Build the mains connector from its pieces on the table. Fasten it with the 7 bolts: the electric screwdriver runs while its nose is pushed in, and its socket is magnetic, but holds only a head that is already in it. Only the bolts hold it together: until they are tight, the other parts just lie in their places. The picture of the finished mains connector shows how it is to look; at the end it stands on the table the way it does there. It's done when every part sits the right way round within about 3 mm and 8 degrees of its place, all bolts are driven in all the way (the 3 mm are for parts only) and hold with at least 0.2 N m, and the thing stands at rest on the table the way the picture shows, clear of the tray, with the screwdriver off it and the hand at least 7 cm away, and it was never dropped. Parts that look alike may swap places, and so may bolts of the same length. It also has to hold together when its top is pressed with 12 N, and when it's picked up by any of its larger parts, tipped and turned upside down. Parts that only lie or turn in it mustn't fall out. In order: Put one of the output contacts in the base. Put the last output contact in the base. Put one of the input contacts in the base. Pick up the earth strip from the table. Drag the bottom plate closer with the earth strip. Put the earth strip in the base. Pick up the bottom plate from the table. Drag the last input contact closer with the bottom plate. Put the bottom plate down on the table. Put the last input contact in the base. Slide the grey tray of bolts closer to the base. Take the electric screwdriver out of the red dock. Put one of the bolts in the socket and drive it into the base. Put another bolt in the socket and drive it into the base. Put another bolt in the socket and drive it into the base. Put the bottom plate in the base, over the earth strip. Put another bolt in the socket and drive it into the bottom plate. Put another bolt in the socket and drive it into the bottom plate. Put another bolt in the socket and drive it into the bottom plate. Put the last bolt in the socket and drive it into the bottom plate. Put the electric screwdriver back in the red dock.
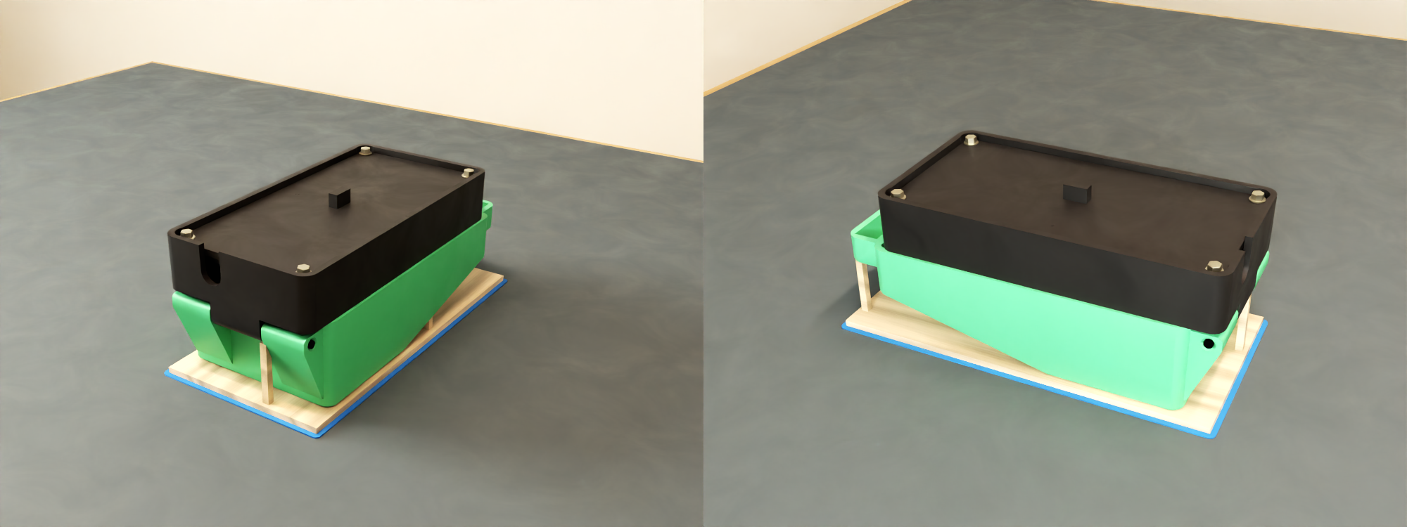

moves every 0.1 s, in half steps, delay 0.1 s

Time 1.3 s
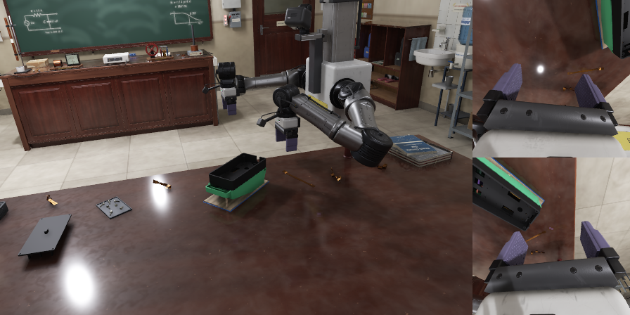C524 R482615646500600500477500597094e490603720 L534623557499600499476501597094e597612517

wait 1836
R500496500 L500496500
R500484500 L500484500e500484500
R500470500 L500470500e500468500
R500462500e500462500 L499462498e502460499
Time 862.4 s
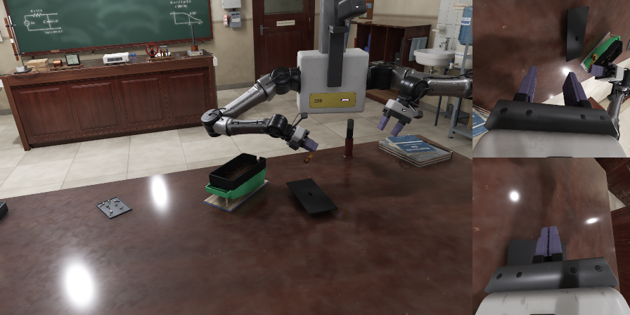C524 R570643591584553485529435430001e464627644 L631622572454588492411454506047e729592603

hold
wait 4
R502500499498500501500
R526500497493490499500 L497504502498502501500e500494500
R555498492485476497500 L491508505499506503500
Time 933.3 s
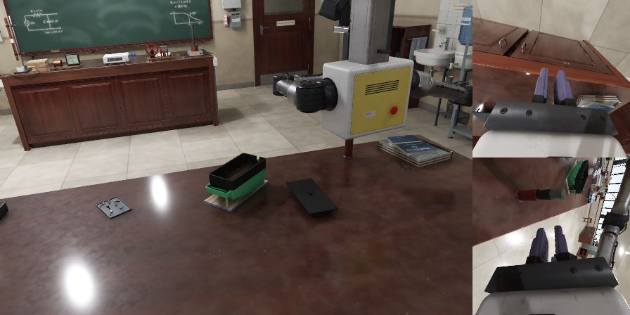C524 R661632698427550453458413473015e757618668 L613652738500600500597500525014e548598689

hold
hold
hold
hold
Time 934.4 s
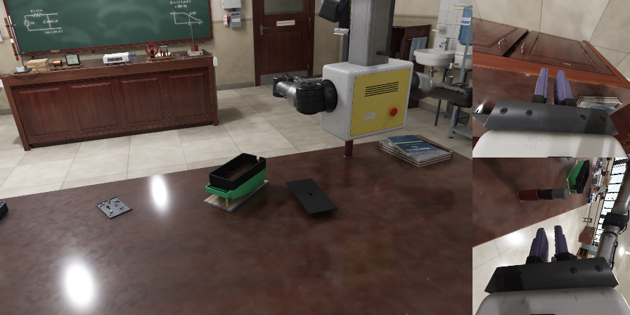C524 R660635698427550453458413473015e757620668 L613655738500600500597500525014e548601689

R500554500e500554500 L500552500e500554500
R500548500e501550502 L500548500
R500536500e501538502 L500536500
R500518500 L500518500
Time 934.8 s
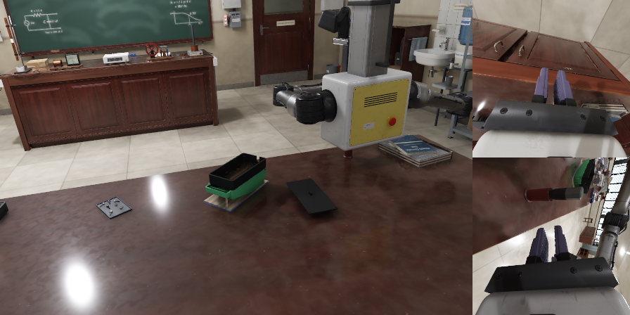C524 R660647698427550453458413473015e757633668 L613667738500600499597500525014e548614689

hold
hold
hold
hold
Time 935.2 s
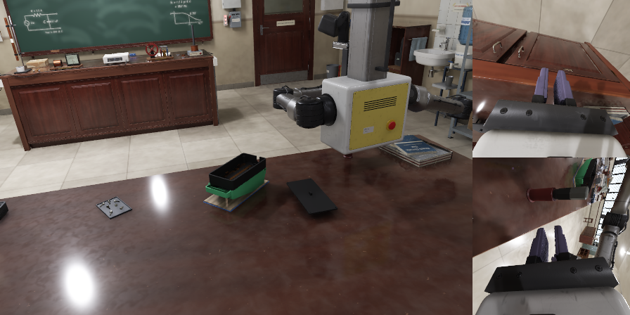C524 R660648698427550453458413473015e757634668 L613669738500600500597500525014e548615689

hold
hold
hold
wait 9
L492500493
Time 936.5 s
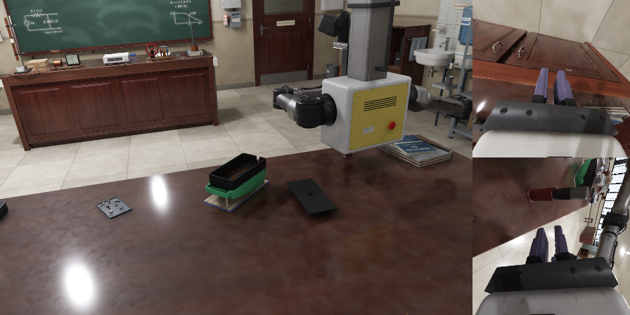C524 R660648698427550453458413473015e757634668 L613669738500600500597500525014e548615689

L478500485498502501500
L456500470495506503500
L432502453492510502500e426494482
L417502441492510502500
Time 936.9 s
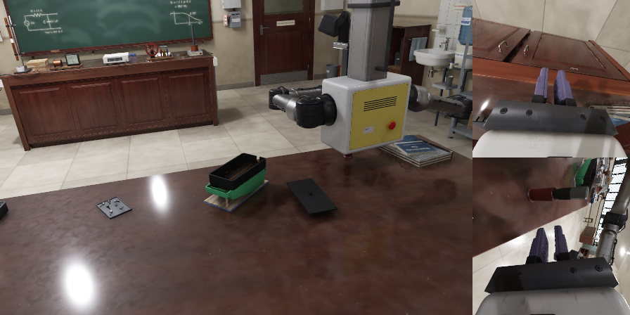C524 R661648698427550453458413473015e757634668 L606669733499600497598502522014e542615688

L409502436490510503500
L407502433489512501500
L406502431489512501500e408494458
L405502432489512504500
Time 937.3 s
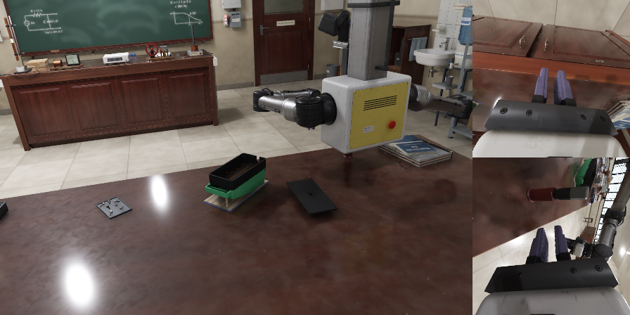C524 R661648698427550453458413473015e757633667 L587669720497600491599504514014e523614681

L405500432489512504500
L407498435490512503500
L407502435490512503500
L406504434489512504500e427490435
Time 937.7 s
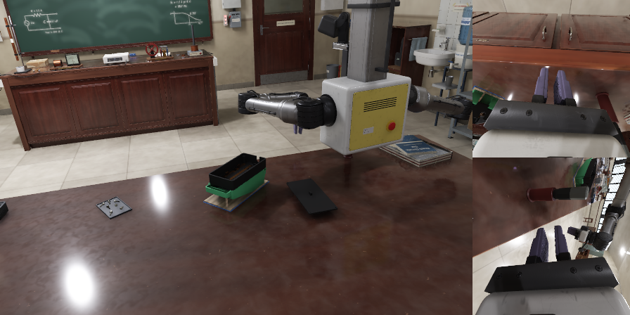C524 R660648698427550453458413473015e757634668 L567669706493599485600508505014e504613670

L407502433489512504500
L407500433489512504500
L406502434490512503500
L406502434490512503500
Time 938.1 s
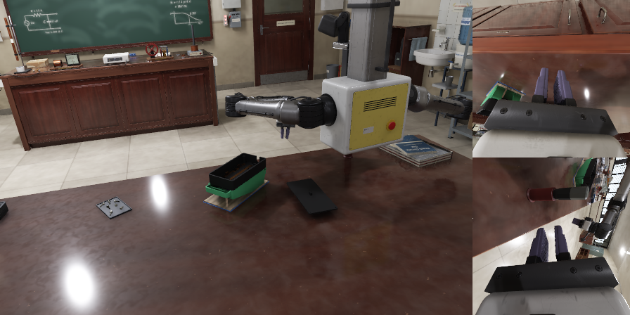C524 R660648698427550453458413473015e757634668 L548670692489597479599510495014e489611656

L407502433489512504500
L407500433489512504500e452488414
Re501498502 L405500432490512503500
L405500432490512503500
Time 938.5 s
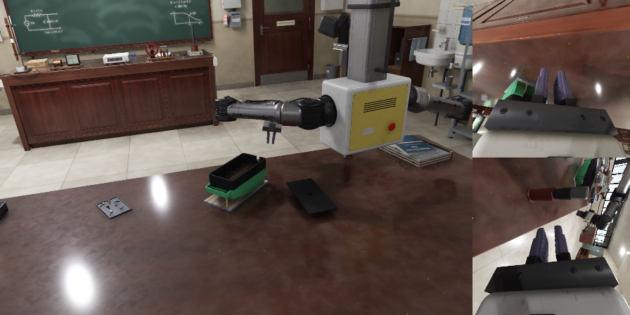C524 R661648698427550453458413473015e757635668 L528670677484595473598512485014e478610637

L407500435490510503500
L408506434489510504500
L406502434489512504500
L406500434490512503500
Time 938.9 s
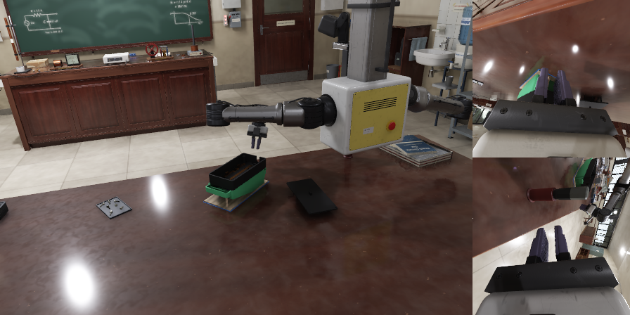C524 R661648698427550453458413473015e757634668 L508670663480592467596513477014e471608616

L405500436490512503500
L408500437491512505500
L409500439491512505500
L409498439491512505500
